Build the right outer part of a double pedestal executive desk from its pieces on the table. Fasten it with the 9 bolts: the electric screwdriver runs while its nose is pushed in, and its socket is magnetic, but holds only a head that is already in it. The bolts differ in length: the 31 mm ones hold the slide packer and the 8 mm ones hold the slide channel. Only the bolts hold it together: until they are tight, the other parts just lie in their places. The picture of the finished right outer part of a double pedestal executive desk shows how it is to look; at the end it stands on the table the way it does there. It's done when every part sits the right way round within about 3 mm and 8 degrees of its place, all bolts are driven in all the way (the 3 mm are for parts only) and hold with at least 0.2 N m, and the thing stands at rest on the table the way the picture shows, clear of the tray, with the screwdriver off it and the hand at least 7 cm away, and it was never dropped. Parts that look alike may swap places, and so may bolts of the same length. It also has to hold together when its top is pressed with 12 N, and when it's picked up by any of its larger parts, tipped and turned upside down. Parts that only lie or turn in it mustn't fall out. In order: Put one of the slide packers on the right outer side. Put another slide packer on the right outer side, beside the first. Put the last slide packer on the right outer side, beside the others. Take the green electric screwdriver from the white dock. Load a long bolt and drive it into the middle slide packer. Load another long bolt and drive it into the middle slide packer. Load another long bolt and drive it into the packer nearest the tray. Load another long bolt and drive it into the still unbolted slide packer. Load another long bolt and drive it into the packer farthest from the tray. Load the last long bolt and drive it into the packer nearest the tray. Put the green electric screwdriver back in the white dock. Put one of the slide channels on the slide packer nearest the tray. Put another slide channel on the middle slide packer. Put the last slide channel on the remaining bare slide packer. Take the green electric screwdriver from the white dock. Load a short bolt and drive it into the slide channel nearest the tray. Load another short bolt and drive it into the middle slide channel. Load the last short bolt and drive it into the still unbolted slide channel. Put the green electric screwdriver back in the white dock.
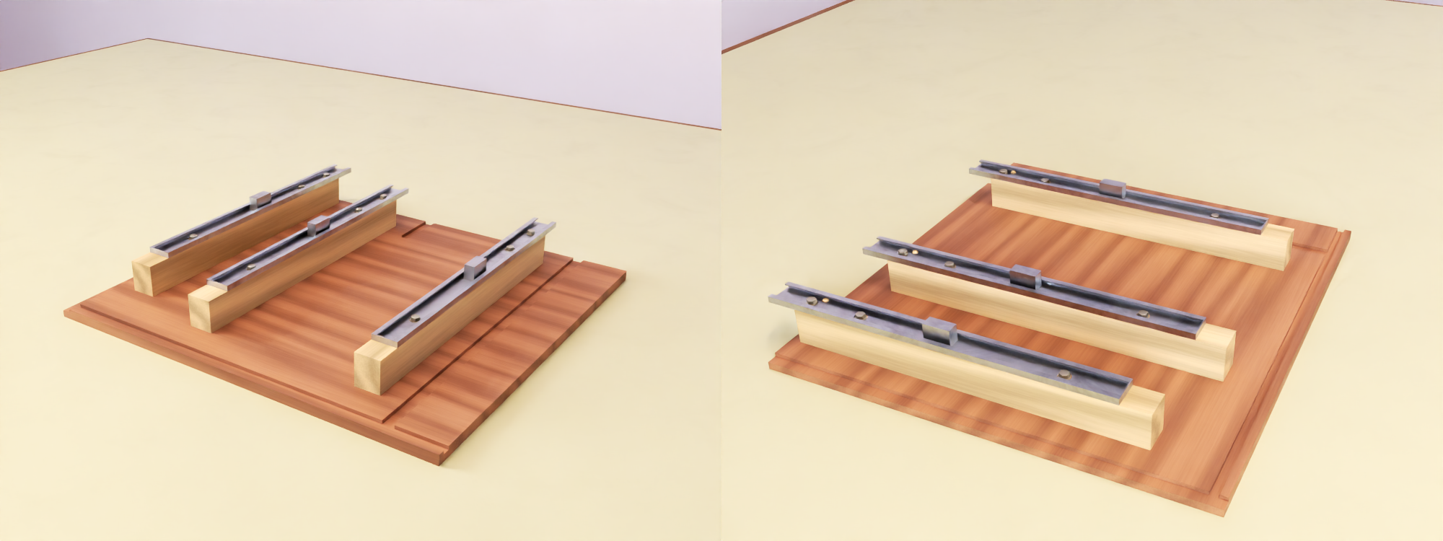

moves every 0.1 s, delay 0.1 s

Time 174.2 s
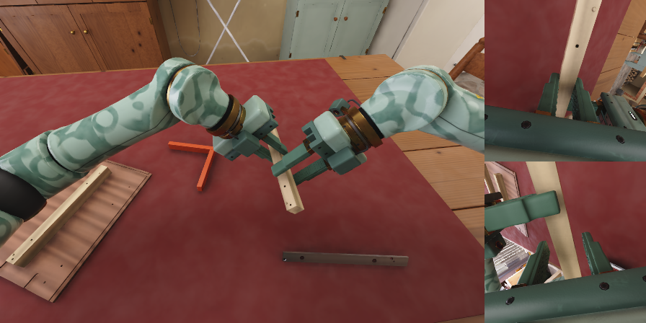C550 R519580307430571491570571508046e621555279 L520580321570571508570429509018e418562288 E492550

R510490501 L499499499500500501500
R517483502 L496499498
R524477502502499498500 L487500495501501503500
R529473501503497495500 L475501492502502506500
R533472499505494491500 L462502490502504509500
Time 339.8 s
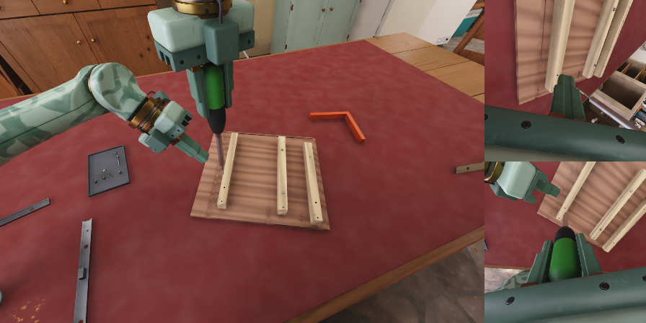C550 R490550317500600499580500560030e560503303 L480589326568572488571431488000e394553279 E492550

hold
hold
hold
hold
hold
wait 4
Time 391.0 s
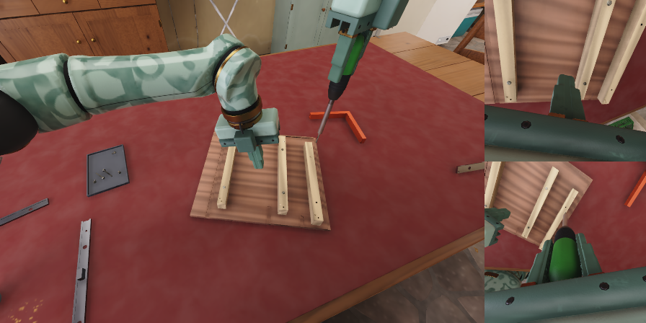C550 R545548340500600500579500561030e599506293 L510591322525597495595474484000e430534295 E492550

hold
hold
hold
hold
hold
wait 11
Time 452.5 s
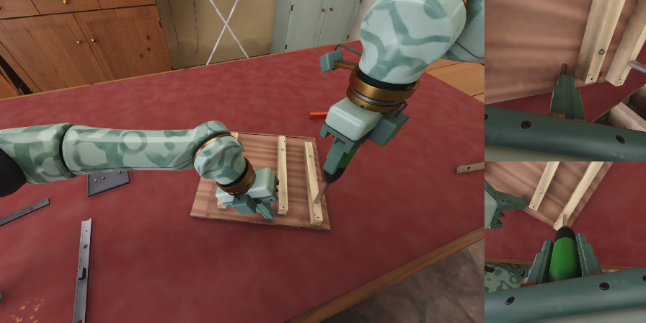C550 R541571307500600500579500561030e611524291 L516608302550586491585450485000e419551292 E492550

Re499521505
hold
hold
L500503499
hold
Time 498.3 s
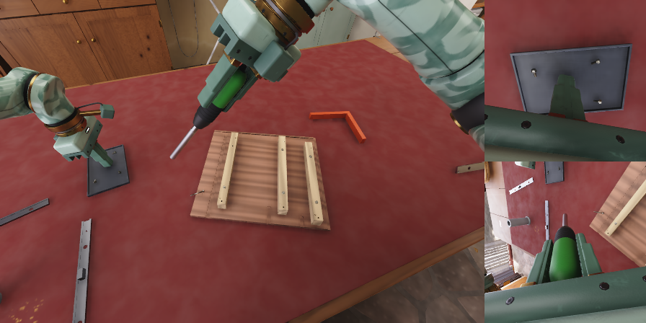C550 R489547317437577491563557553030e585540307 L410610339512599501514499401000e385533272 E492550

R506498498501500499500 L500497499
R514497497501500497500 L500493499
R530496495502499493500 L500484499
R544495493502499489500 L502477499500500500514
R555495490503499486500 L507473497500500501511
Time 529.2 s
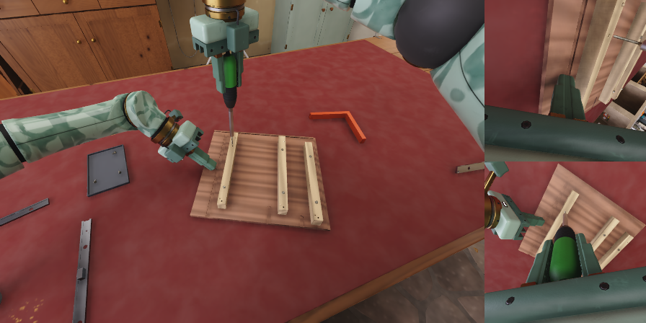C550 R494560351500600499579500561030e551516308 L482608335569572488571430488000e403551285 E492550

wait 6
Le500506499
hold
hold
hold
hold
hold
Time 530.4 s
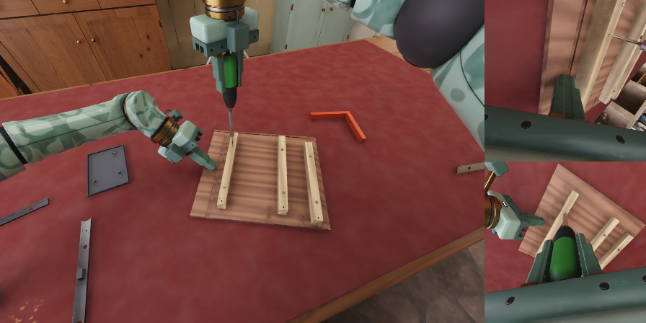C550 R494560350500600499579500561030e551516308 L482608335569572488571430488000e403552285 E492550

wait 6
R500500499
R500502499
R500503499
R499504499
R499504500
R500503500
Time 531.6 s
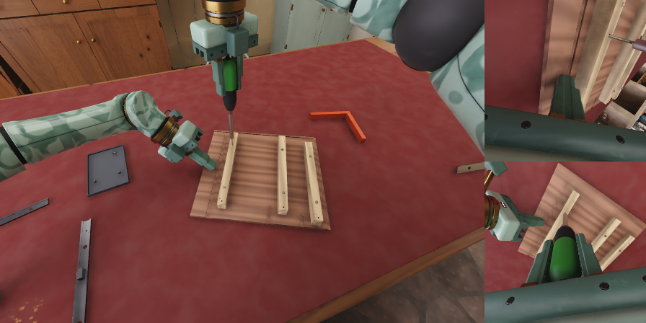C550 R494562350500600499579500561030e551517308 L482608335569572488571430488000e403552285 E492550

R500503500
R500504499
R500504499
R500504500
R501504500
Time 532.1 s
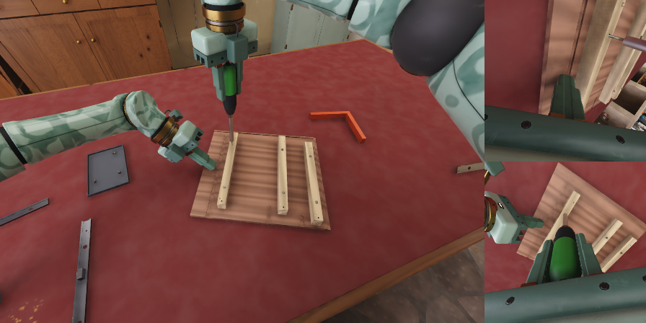C550 R494565350500600500579500561030e552518309 L482608335569572488571430488000e403552285 E492550

R501504500
R500504500
R500504499
R500504499
R500502500
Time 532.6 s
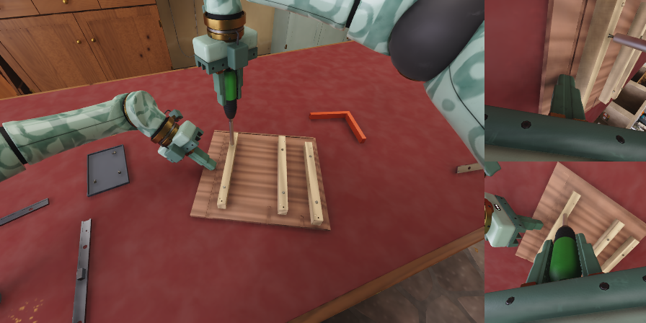C550 R494568350500600500580500561030e552520309 L482608335569572488571430488000e403552285 E492550

R500499500
hold
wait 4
L500504499
hold
hold
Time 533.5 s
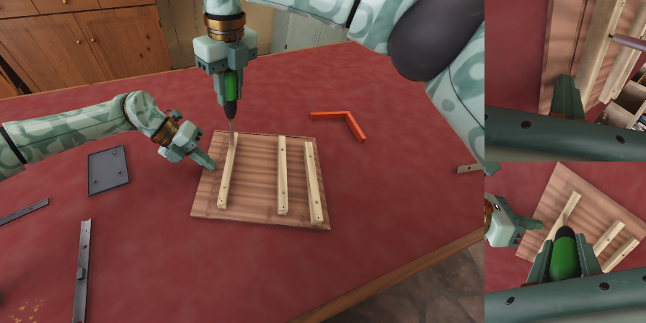C550 R494568350500600499579500561030e552520309 L482608335569572488571430488000e403552285 E492550

hold
hold
L500503499
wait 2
R500500500
R500502500
R500504499
hold
R500504500 L500504499
hold
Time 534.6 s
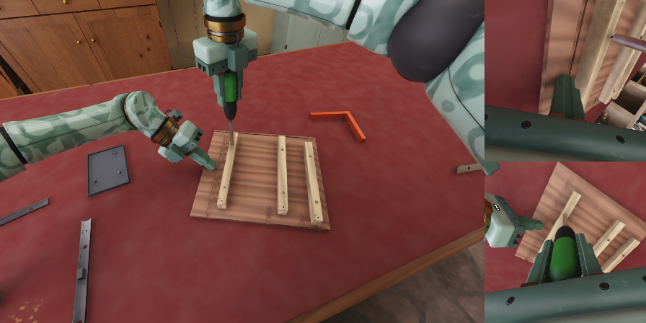C550 R494568350500600500579500561030e553521309 L482608335569572488571430488000e403552285 E492550

R500504500
R500504500
hold
R500505500
hold
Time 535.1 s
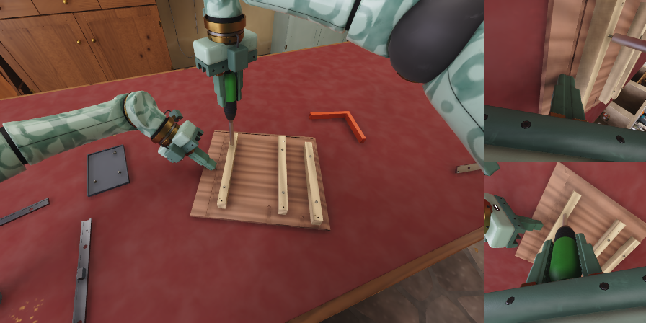C550 R494568350500600500579500561030e552521309 L482608335569572488571430488000e403552285 E492550

hold
hold
R500504500
R500505500
hold
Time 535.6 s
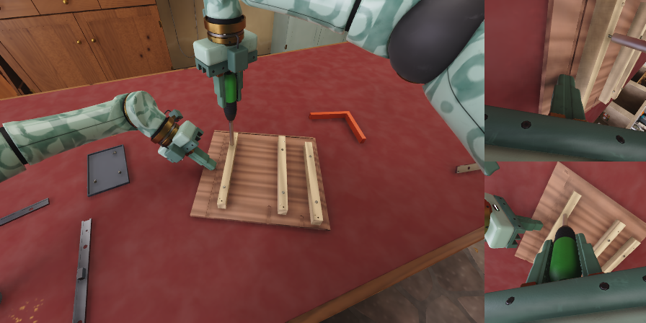C550 R494569350500600500579500561030e553521310 L482608335569572488571430488000e403552285 E492550

hold
hold
hold
R500505500
hold
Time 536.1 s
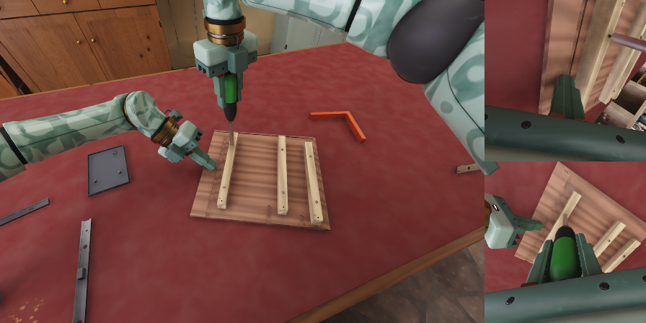C550 R494569350500600500579500561030e553521310 L482608335569572488571430488000e403552285 E492550

hold
hold
hold
R500505500
hold
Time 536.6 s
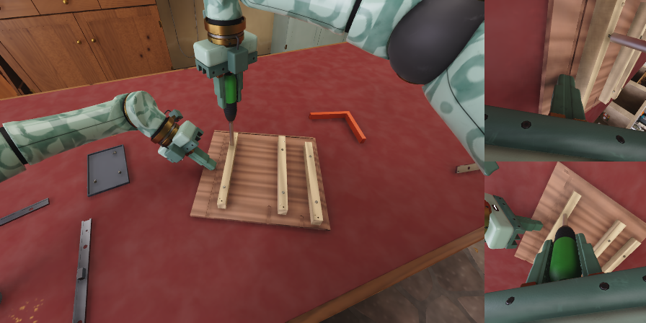C550 R494569350500600500579500561030e553521310 L482608335569572488571430488000e403552285 E492550

hold
hold
hold
R500505500
hold
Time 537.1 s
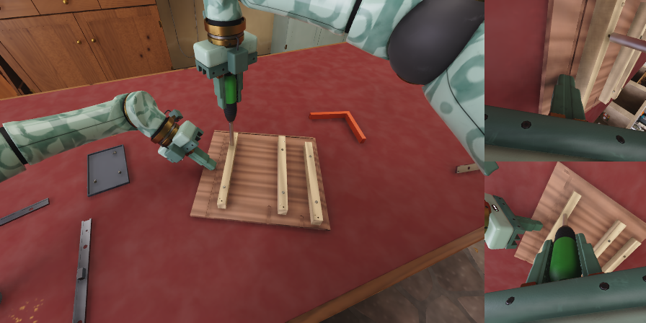C550 R494569350500600500579500561030e553521310 L482608335569572488571430488000e403552285 E492550

hold
hold
R500505500
hold
hold
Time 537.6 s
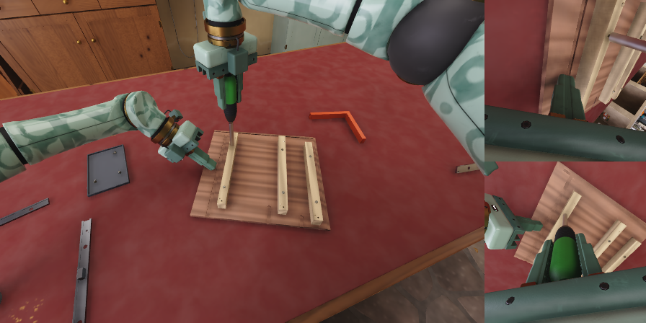C550 R494570350500600500579500561030e553521310 L482608335569572488571430488000e403552285 E492550

hold
R500505500
hold
hold
hold
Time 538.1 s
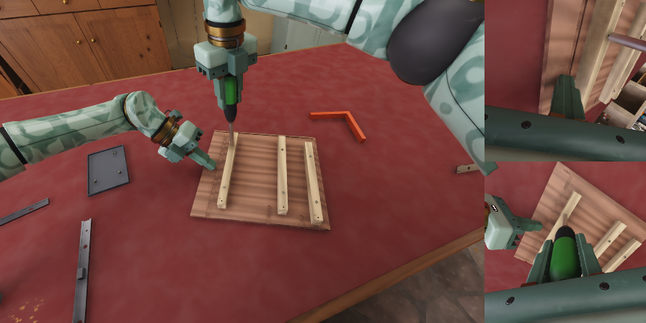C550 R494570350500600500579500561030e553522310 L482608335569572488571430488000e403552285 E492550

hold
R500505500
hold
hold
hold
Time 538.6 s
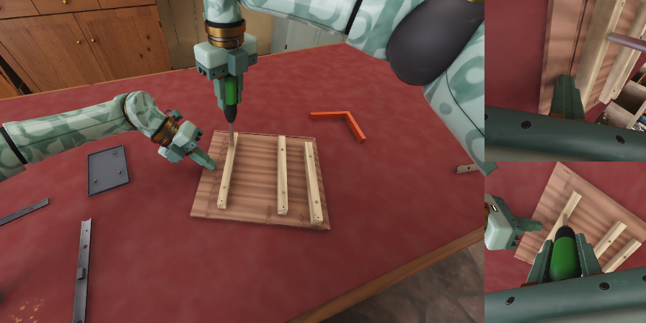C550 R494570350500600500579500561030e553522310 L482608335569572488571430488000e403552285 E492550

R500505500
hold
hold
R500505500
hold
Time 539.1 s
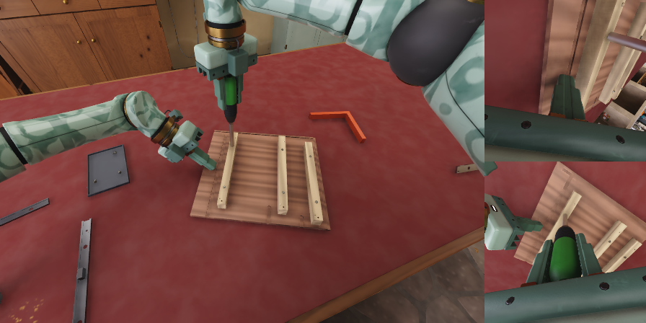C550 R494570350500600500579500561030e553522310 L482608335569572488571430488000e403552285 E492550

hold
hold
hold
hold
hold
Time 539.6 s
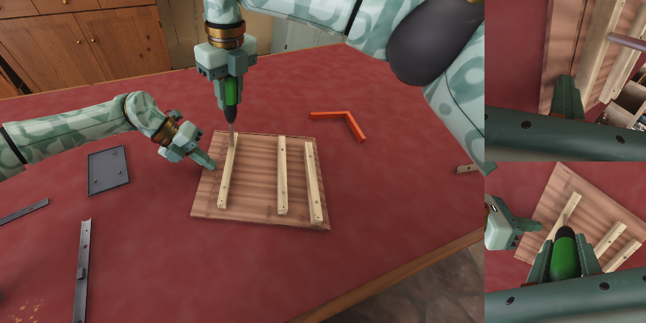C550 R494570350500600500579500561030e553522310 L482608335569572488571430488000e403552285 E492550

Re497477494
hold
R500505500
hold
R501504500499500500500
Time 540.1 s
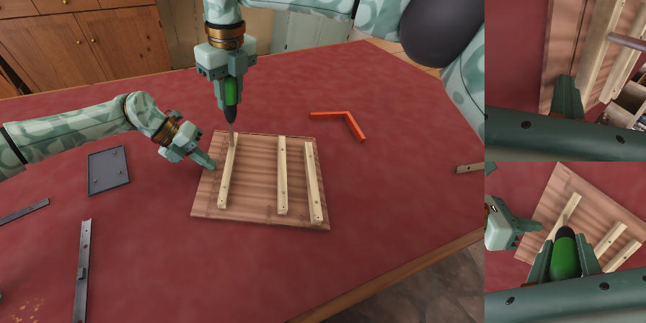C550 R494570350500600500579500561030e552516308 L482608335569572488571430488000e403552285 E492550

hold
hold
R500505500
hold
hold
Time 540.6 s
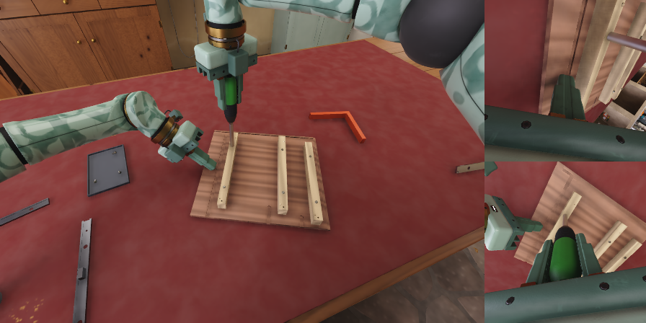C550 R494570351500600500579500561030e552516308 L482608335569572488571430488000e403552285 E492550

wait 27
R500503500
R500501500
R501498499
R501496499
R501493499
R500488499
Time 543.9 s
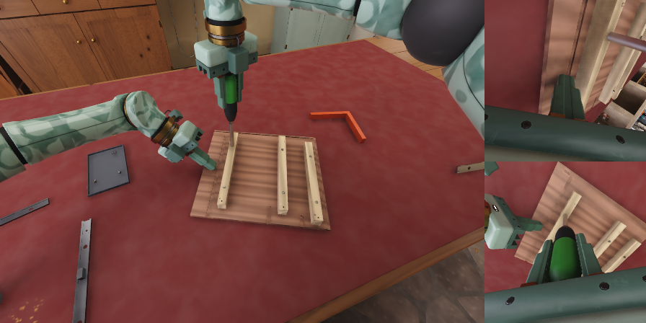C550 R494569350500600500579500561030e552515308 L482608335569572488571430488000e403552285 E492550

R500484499 L500503499
R500481500 L500500499
R500478500 L500496499
R498476496 L500487499
R496476489500501500500 L500477499
